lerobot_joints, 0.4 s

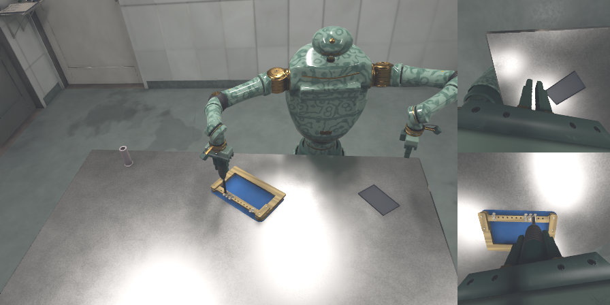R joints 97 66 -72 78 -141 128 -11, 539 -489 194, 0 0 -100, -39 -92 0, 35. L joints 121 66 -107 121 -116 103 -88, 440 301 160, 0 1 -100, 94 -34 0, 8. Torso joints 232. Base. Camera 1646 -252 1282, -74 -13 -66, -8 99 -11
{"right_j1.pos": 97.4, "right_j2.pos": 65.5, "right_j3.pos": -71.8, "right_j4.pos": 77.6, "right_j5.pos": -141.3, "right_j6.pos": 128.5, "right_j7.pos": -11.3, "right_grip.pos": 32, "left_j1.pos": 120.6, "left_j2.pos": 66.0, "left_j3.pos": -107.2, "left_j4.pos": 121.3, "left_j5.pos": -116.5, "left_j6.pos": 103.3, "left_j7.pos": -88.3, "left_grip.pos": 7, "t1.pos": 231.6, "forward.pos": 0.0, "left.pos": 0.0, "turn_left.pos": 0.0}

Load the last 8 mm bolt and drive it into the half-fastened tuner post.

{"right_j1.pos": 97.1, "right_j2.pos": 65.5, "right_j3.pos": -71.7, "right_j4.pos": 77.7, "right_j5.pos": -141.2, "right_j6.pos": 128.2, "right_j7.pos": -11.0, "right_grip.pos": 23, "left_j1.pos": 120.6, "left_j2.pos": 66.1, "left_j3.pos": -107.2, "left_j4.pos": 121.4, "left_j5.pos": -116.5, "left_j6.pos": 103.3, "left_j7.pos": -88.3, "left_grip.pos": 8, "t1.pos": 231.7, "forward.pos": 0.0, "left.pos": 0.1, "turn_left.pos": 0.0}
